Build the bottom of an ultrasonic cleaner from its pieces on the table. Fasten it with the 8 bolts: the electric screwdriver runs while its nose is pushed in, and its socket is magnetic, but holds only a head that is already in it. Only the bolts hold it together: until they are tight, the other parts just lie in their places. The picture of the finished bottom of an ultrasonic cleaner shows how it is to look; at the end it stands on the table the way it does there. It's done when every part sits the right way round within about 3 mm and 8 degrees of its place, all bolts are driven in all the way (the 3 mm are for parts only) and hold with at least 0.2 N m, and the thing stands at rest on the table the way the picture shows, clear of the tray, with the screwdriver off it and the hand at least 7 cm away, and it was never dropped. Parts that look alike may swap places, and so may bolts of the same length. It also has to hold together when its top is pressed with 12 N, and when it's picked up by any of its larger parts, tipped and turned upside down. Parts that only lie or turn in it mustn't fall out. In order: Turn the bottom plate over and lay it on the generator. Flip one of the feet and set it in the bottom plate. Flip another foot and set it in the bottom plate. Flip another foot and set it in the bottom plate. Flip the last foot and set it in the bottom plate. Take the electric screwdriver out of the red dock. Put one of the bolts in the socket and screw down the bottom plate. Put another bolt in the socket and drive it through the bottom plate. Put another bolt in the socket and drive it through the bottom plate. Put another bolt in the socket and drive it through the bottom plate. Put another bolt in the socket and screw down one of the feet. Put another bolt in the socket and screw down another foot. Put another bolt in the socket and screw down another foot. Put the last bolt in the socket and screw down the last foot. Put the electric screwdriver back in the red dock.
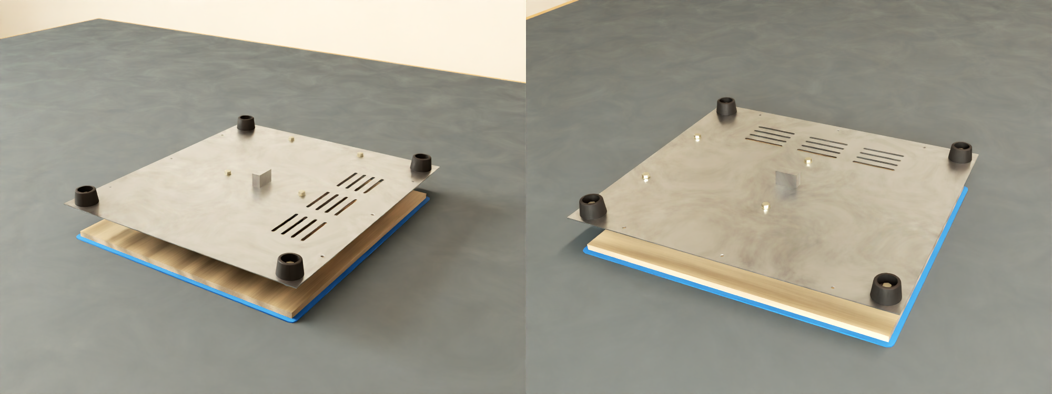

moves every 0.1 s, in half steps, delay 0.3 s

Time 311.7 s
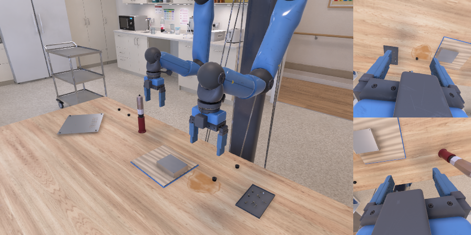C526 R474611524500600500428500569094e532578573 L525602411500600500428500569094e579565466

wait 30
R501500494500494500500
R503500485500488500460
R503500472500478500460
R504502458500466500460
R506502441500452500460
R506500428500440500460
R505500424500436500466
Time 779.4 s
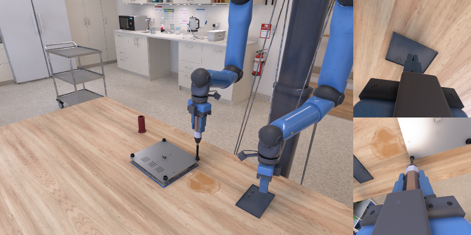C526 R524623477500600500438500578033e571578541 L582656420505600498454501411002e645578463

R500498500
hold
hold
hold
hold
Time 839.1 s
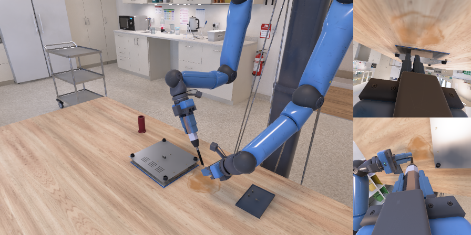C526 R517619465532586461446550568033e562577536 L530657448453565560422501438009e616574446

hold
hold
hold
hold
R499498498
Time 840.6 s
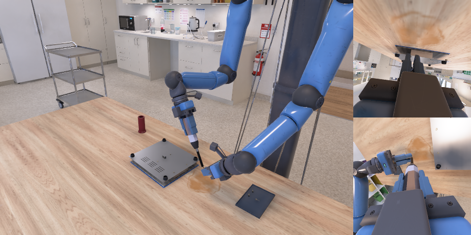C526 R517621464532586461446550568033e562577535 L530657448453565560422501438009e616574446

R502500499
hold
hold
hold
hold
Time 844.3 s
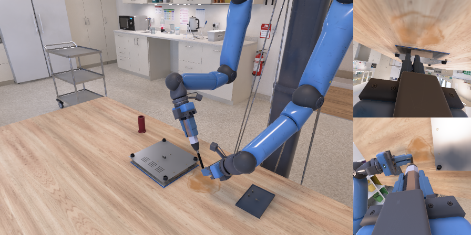C526 R517622463532586461446550568033e562577535 L530657448453565560422501438009e616574446

hold
hold
hold
hold
hold
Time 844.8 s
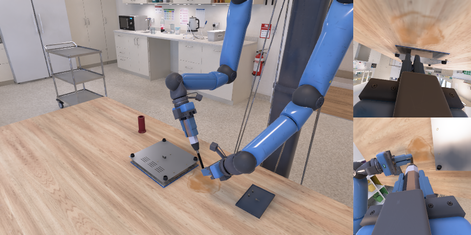C526 R517622463532586461446550568033e562577535 L530657448453565560422501438009e616574446

hold
hold
hold
hold
hold
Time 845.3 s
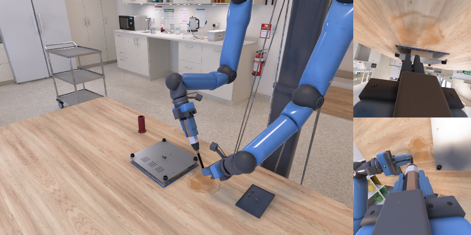C526 R517622463532586461446550568033e562577535 L530657448453565560422501438009e616574446

L500500500501500502491
hold
hold
hold
L500498500
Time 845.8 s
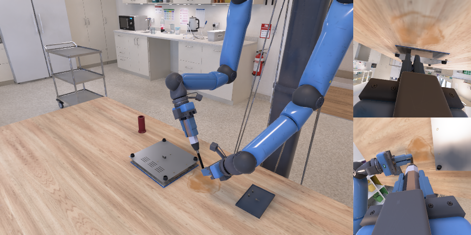C526 R517622463532586461446550568033e562577535 L530657448453564560422500438009e616574446

hold
hold
hold
hold
hold
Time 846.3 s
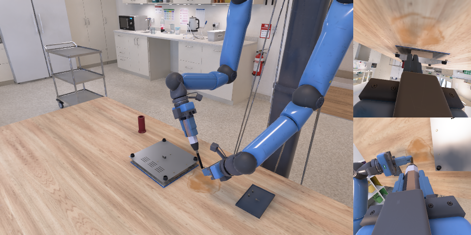C526 R517622463530587461446550568033e562577535 L530657448453565560422500438002e616574446

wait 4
R503498500
R503496500
hold
R501494502
R503494503
R503494503
R503494503
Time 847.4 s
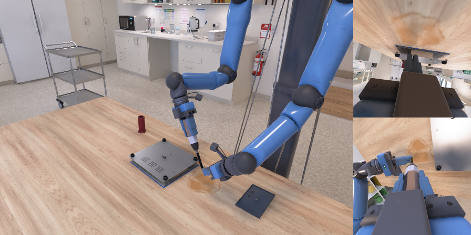C526 R517622463530587461446550568033e562577535 L530657448453564560422501438002e616574446

R501494504
R501494504
R503494503
R501494502
R503492503
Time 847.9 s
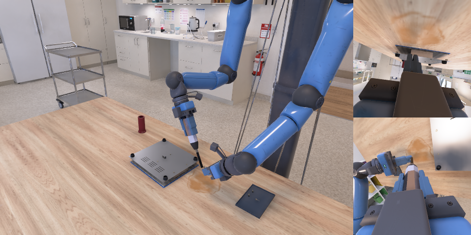C526 R516621463530587460446550568033e562577536 L530657448453564560422500438002e616574446

R498492501
R498492501
R500492503
hold
hold
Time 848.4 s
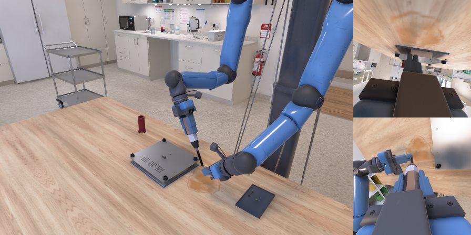C526 R516620464532586461446550568033e561577535 L530657448453564560422500438002e616574446

R500496500
hold
hold
hold
hold
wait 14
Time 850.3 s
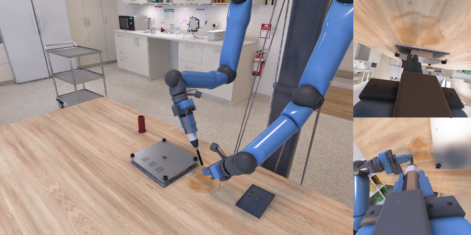C526 R516619464532586461446550568033e561577535 L530657448453564560422500438002e616574446

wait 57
R501496502 L501500502499500498500
R500490503 L503500500
R500488503 L503502497496500498500
R500488500 L503504497
R502492499 L503504500497500497500
R503496497 L503504497497498497500
R506500498 L505504496496498498500
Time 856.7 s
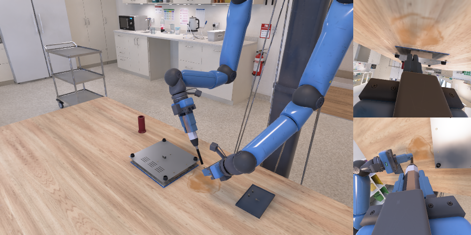C526 R516618464532586461446550568033e561577535 L530657448453566559422500438002e616574446

R507504496
R506508495
R505506496
R502502499
R500500500
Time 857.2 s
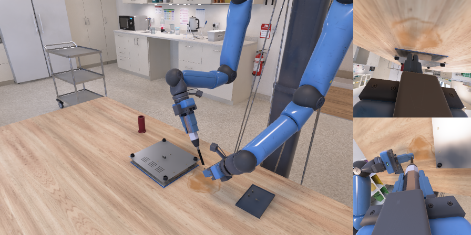C526 R517618463532586461446550568033e562577535 L531658447454568557422500437002e617574447

hold
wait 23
R503500500
R503504500
R503506500
R503504497
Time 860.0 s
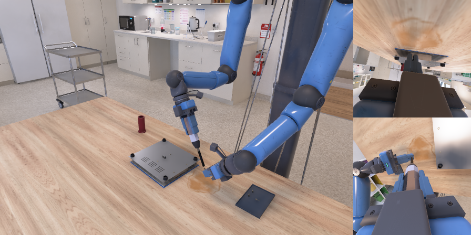C526 R518619463532586461446550568033e562577535 L531658447454568557422500437002e617574447

R503502497
R502500499
R503500500
hold
R501498502 L500498500
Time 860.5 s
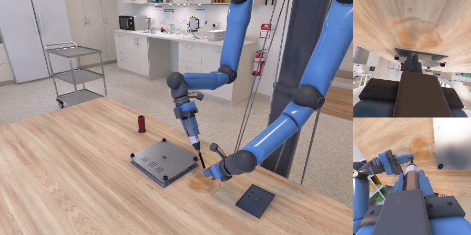C526 R518621463532586461446550568033e562577535 L531658447454568557422500437002e617574447

R500498500
hold
R499498498
R496498498
R497500500
R498500501498500501500
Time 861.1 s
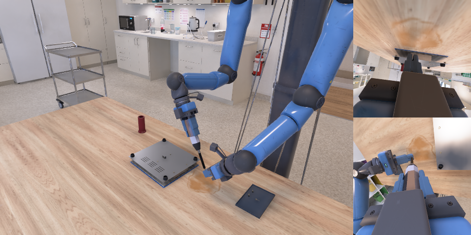C526 R518622462532586461446550568033e562577535 L531658447454568557422500437002e617574447

R501500504
R502500506
R504500505
R504498502
R504496499
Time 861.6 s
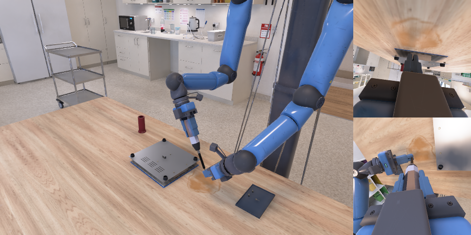C526 R518622463532586461446551567033e562577535 L531658447454568557422500437002e617574447

R505496496
R502496496
R500500497
R503506497
R505510496
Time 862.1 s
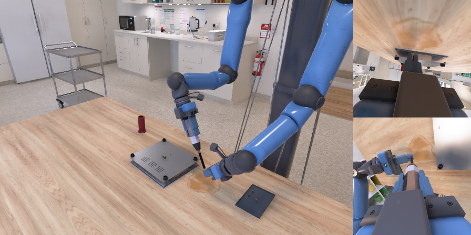C526 R519622463531587461446550568033e563577536 L531658447454568557422500437002e617574447

R508512494
R506510492
R506506492
R505500493
R502496499
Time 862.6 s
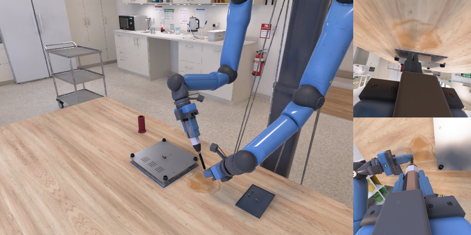C526 R519623462531587461446550568033e562577535 L531659447454569556422500437001e617574447

R500498500
R500500500
hold
hold
hold
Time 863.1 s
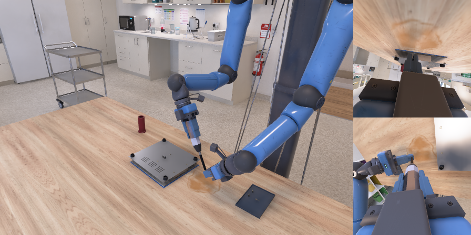C526 R519623461532587461446550568033e562577535 L531658447454569556422500437002e617574447

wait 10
R503504497
R506508495
R506508495
hold
R503502497
R500498503
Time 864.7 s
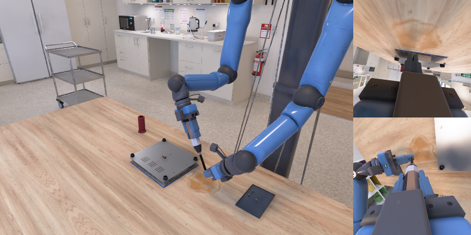C526 R520623461532587461446550568033e562577535 L531659447454569556422500437001e617574447

R498496504
hold
hold
R502502499
hold
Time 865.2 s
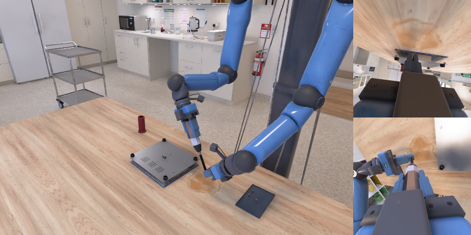C526 R519623462532586461446551567033e562577535 L531658447454569557422500437002e617574447

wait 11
R501498502
R501496502
R500494503
R495490504
R494486508
R492482509
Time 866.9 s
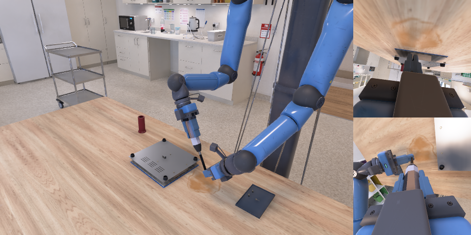C526 R519623462532586461446550567033e563577536 L531658447454568557422500437002e617574447

R495484509
R498490504
R500494503
hold
hold
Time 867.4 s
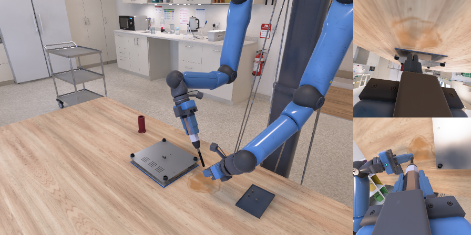C526 R518620463532586461446550567033e562577536 L531658447454568557422500437002e617574447

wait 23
R503502497
R505510493
R505512493
R503508497
R503504500
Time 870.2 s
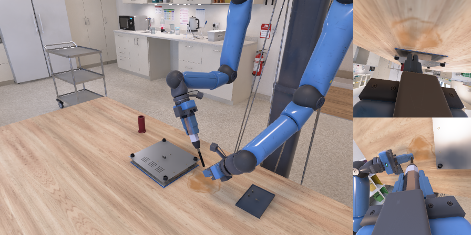C526 R518620463531586461446550567033e562577536 L531658447454568557422500437002e617574447

R503502500
hold
R502498499
hold
hold
R501500502
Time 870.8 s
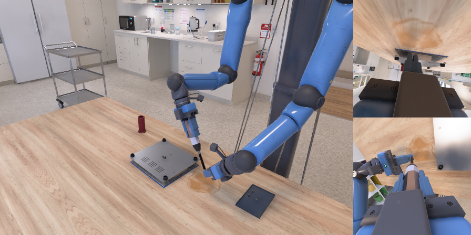C526 R519622462531586461446550568033e562577536 L531658447454568557422500437002e617574447

hold
R503500503
R504500502
hold
R504500499
R503498497
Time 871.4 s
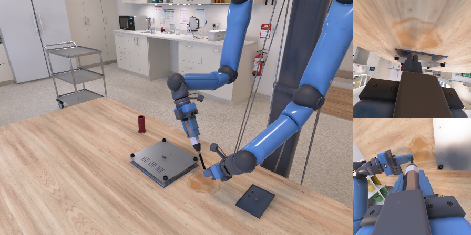C526 R519623463531586460446551567033e563577536 L531658447454568557422500437002e617574447

R502498496
R499498496
R497500497
R497500500
R497502503
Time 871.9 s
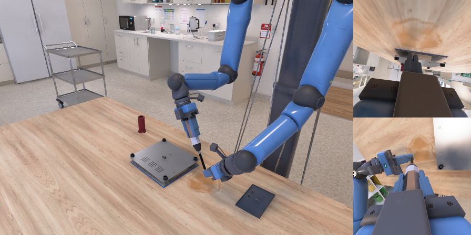C526 R519622462531587461446550568033e563577536 L531658447454568557422500437002e617574447

R500502500
R504502499
R506504495
R508508494
R508508494
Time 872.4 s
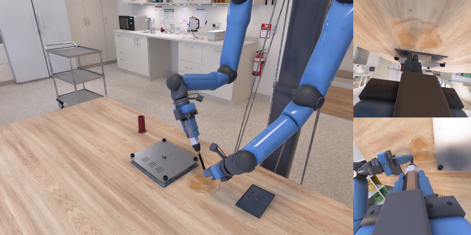C526 R518623462532586461446551567033e562577536 L531658447454569557422500437002e617574447

R508504494
R507500496
R504498502
R503500503
hold
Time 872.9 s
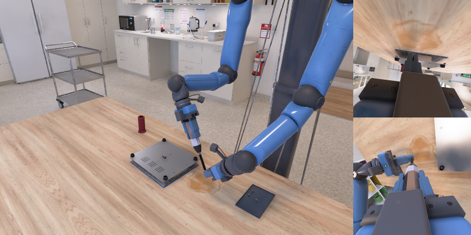C526 R519623461531586461446550567033e562577535 L531659447455569557422500437001e617574447

hold
hold
hold
hold
hold
hold
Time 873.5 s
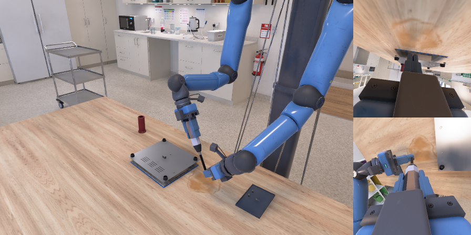C526 R519623462532586461446551567033e563577536 L531658447454569557422500437001e617574447

hold
hold
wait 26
L498496501501500502514
R502500499
R500498500
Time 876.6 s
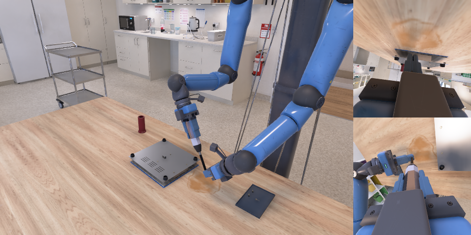C526 R519623462532586461446551567033e563577536 L531658447454569557422500437001e617574447

hold
R501496502
hold
L503500500
hold
R500496500
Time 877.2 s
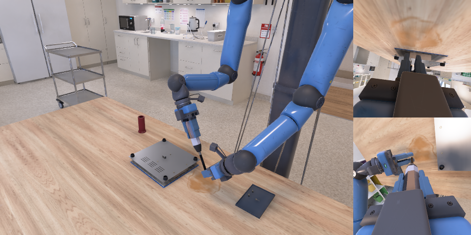C526 R519623462532586461446550567033e563577536 L531658447454568557422500437015e617574447

R498492501
R498490504
R495486507
R495482509
R494480508
R492480509
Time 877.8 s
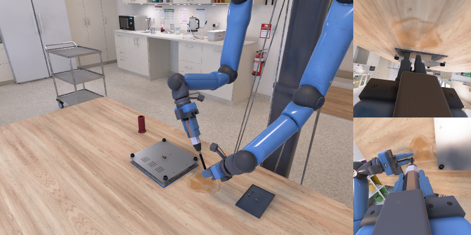C526 R519622462532586461446550567033e563577536 L531658447454568557422500437015e617574447

R494484508501500502500 L500500500497504503500
R499492506504500502500 L498500501492506506495
R504496507508500506500 L498498504485510513500
R505496512510500510500 L498498507478516518500
R507496518516500513500 L498498507471522524500
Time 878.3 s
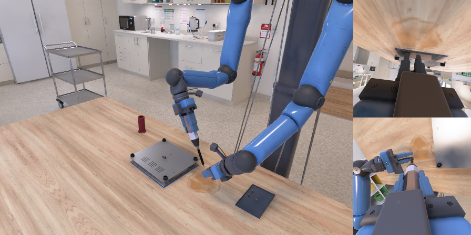C526 R517618464531587461446550568033e562577536 L531658447454568557422499438015e617574447

R509496521520500515500 L498498507463526530500
R512496524522498518500 L498496507457530533500
R513498525524498519500 L496496508451534532500
R513498525522500518500 L496496508447536533500
R510498525521500516500 L496496508446536532500
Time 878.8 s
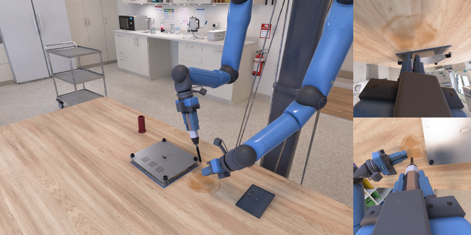C526 R519617469520595475441532574033e565578537 L530658449449572547415465460009e624576452

R508498519520500515500 L496496508448534527500
R507502515516500513500 L495494507451534525500
R505504512509500508500 L495496507450534521500
R502504509505500503500 L496496508448532519500
R501502504 L498494510447534517500
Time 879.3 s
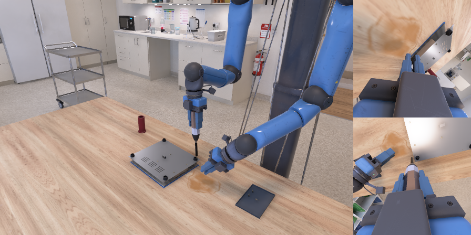C526 R521618475505600494437508578033e568578538 L529657451441575530423436509009e632578457

R501502502501500502500 L499492508443536516500
L499496508440536513500
L496496508441536510500
L497496505444534507500
L497496505447532505500
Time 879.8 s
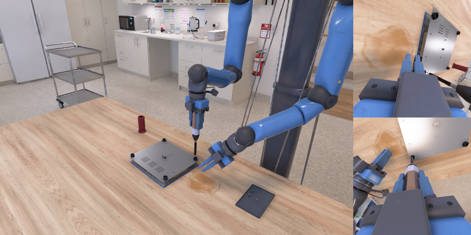C526 R522619477500600500437500578033e569578539 L528655453435575510450447569009e639578459

L498496507453528502500
L499496506463522502500
L500498503473516502500
L498498501480510501500
L498498501490504500500
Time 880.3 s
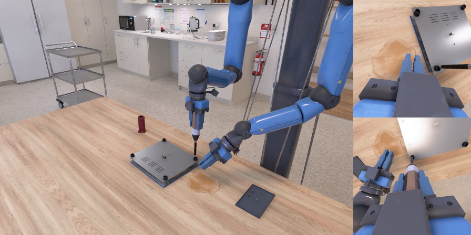C526 R522619477500600499437501578033e569578539 L527654455431572493478488597009e640578459

hold
L500500500500500500500
hold
hold
hold
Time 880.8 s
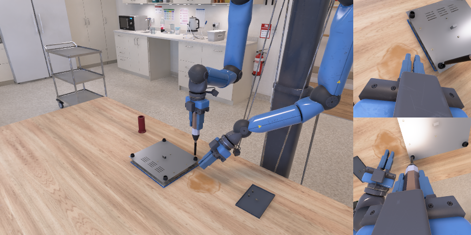C526 R522619477500600499437501578033e569578539 L526654455430571489484500599009e640578459

hold
hold
hold
hold
hold
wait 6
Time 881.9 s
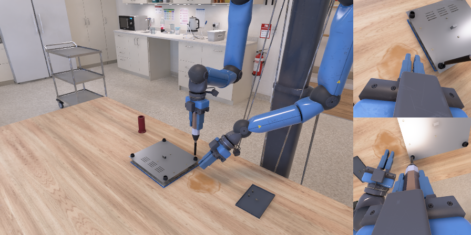C526 R522619477500600499437501578033e569578539 L526654455430571489484500599009e640578459

hold
hold
hold
hold
hold
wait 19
